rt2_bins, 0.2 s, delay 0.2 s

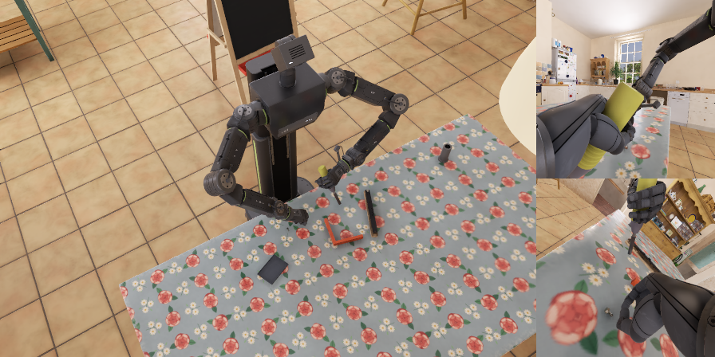R 384 -143 783, 4 10 -99, 29 95 11, 0, tips 14 33 90, 16 41 91, 5 38 53, -9 36 47, -19 35 43. L 306 -11 896, -32 -77 -55, -68 59 -43, 0, tips 14 -36 101, 18 -40 105, 5 -36 101, -10 -38 103, -23 -40 90. Base. Camera 1294 -691 2513, -55 25 -80, 49 87 -6

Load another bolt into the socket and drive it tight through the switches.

0 128 128 128 128 128 128 254 128 128 128 128 128 128 128 128 128 128 128 128 128 128 128 109 113 120 127 106 110 255 128 128 128 128 128 128 128 128 128 128 128 128 128 128 128 128 128 128
